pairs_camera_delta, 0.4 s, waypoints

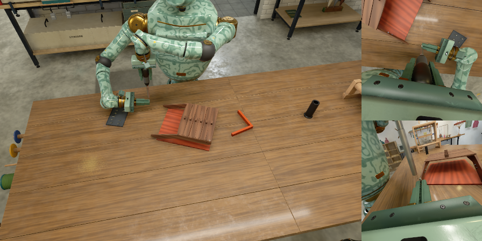R -182 -101 1378, 99 1 12, 7 76 -64, 2. L -173 -216 1254, 0 64 77, -100 5 -5, 34. Base. Camera 1068, 0 -64 -77

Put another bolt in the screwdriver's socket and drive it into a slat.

R: position x=+0 y=+0 z=+0 rotation rx=+0.0 ry=+0.0 rz=-0.1 grip=+3 | L: position x=+1 y=+13 z=+2 rotation rx=-0.1 ry=-0.1 rz=+0.0 grip=-34 | base forward=+0 left=+0 turn_left=+0.0
